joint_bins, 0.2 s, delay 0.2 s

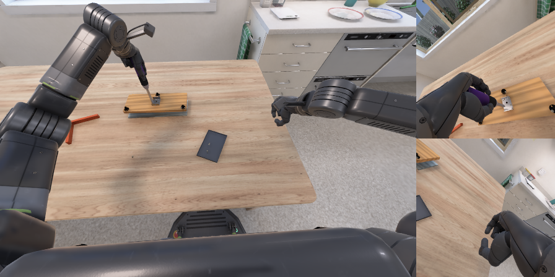R joints 110 73 -112 128 55 -62 65, 441 -286 142, 0 0 -100, 100 0 0, 2, tips 18 34 107, 18 60 108, 7 43 74, -10 40 66, -21 39 60. L joints 80 31 -54 74 44 -88 45, 657 232 211, -4 -4 -100, -97 -24 5, 21, tips 16 -29 123, 24 -62 125, 6 -67 124, -10 -43 56, -22 -42 50. Torso joints 247. Base. Head -3 53. Camera 106 -6 561, 53 -3 -84, -6 -100 0

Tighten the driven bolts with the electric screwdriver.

128 128 128 128 128 128 128 7 128 128 128 128 128 128 128 128 128 128 128 128 128 128 128 126 129 128 129 127 129 129 14 128 122 126 128 132 127 127 131 126 128 128 128 128 128 128 128 128 128 128 128 128
